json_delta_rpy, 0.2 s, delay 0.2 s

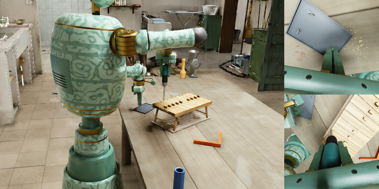R 409 -137 1031, 1 0 -100, 71 -71 1, 31. L 388 44 809, 3 -3 -100, -81 -59 0, 2. Base. Camera -815 -1275 1507, 64 69 -34, 74 -67 2

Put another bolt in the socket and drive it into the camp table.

{"right": {"position": {"x": -0.3, "y": -0.4, "z": -0.1}, "grip": 0.00}, "left": {"position": {"x": -11.4, "y": -30.8, "z": 25.5}, "rotation": {"roll": -6.2, "pitch": -5.7, "yaw": 1.8}, "grip": 0.04}}
